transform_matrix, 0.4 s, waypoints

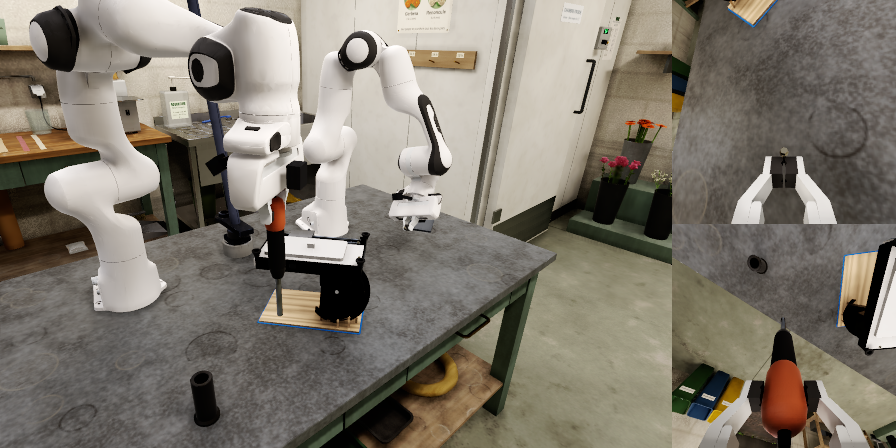R 617 -233 407, -1 -1 -100, -56 83 -1, 34. L 365 450 95, 25 -67 -70, -94 2 -35, 2. Camera 1133 -550 649, -69 60 -41, 65 76 2
right matrix: -0.830 -0.557 -0.005 0.617 -0.557 0.830 -0.010 -0.233 0.010 -0.006 -1.000 0.407; gripper: 0.034
left matrix: -0.246 -0.938 0.245 0.365 -0.738 0.017 -0.675 0.450 0.628 -0.347 -0.696 0.095; gripper: 0.002

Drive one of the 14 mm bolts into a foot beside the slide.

right matrix: -0.569 -0.822 -0.002 0.629 -0.822 0.569 -0.009 -0.143 0.008 -0.003 -1.000 0.431; gripper: 0.000
left matrix: -0.052 -0.950 0.309 0.400 -0.465 -0.251 -0.849 0.378 0.884 -0.187 -0.429 0.115; gripper: 0.000
